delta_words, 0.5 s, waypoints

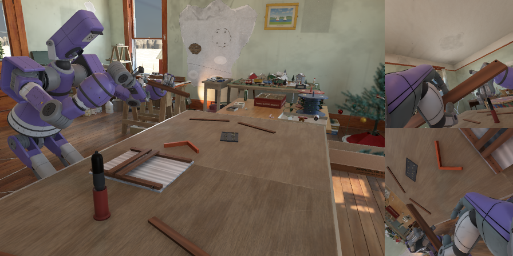R -203 184 1247, 26 -11 96, 17 98 7, 23, tips 17 20 106, 17 74 107, 6 44 74, -10 40 66. L -144 206 1370, -11 45 -89, -28 84 46, 11, tips 18 -28 107, 18 -64 108, 6 -45 63, -10 -43 55. Base. Camera 1237, 1 29 96, 100 -2 0

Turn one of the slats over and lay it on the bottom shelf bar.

R right 8 away 38 tipaway 13 cw 1 tipleft 11 open 1t500500500i499500501m500500500r500500501 L left 26 up 34 near 32 tipnear 12 cw 14 tipright 7 close 11t500496498i501507497m500500500r500500500 B500500500
